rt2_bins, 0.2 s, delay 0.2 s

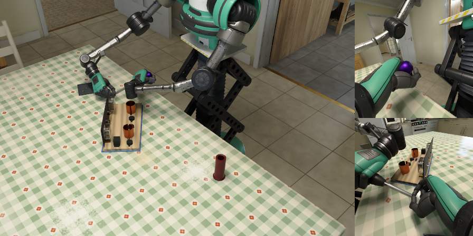R 437 -163 24, -57 34 -75, 51 86 0, 0, tips 17 39 106, 19 51 108, 7 45 62, -10 43 56, -22 42 51. L 260 -102 71, -67 -19 -72, 31 81 -50, 0, tips 35 -63 103, 20 -36 69, 6 -35 70, -9 -31 66, -21 -30 64. Base. Camera 989 1219 1069, -43 -64 -63, -83 56 -1

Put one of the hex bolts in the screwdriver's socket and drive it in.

0 128 128 128 128 128 128 255 128 128 128 128 128 128 128 128 128 128 128 128 128 128 128 126 129 130 128 128 128 255 128 128 128 128 128 128 128 128 128 128 128 128 128 128 128 128 128 128
